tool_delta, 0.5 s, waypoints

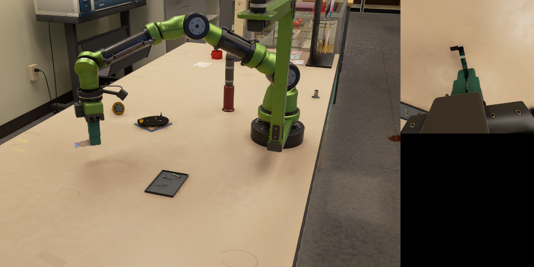R -302 516 1101, 0 100 -3, -38 3 92, 7. Camera 576, 0 41 91, 100 0 0

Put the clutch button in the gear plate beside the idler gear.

R368572468502496567497
